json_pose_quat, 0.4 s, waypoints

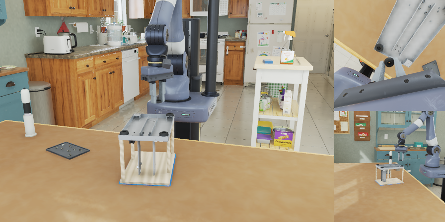R 409 41 218, 0 0 -100, 85 -53 0, 27. Base. Camera 1422 394 484, -92 -29 -28, -30 95 0
{"arm": {"position": [0.409, 0.041, 0.218], "rotation": [0.002, -0.874, -0.487, 0.001], "gripper": 0.027}, "base": [0.000, 0.000, 0.000]}

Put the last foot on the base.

{"arm": {"position": [0.429, -0.023, 0.212], "rotation": [-0.002, -0.874, -0.487, 0.001], "gripper": 0.000}}
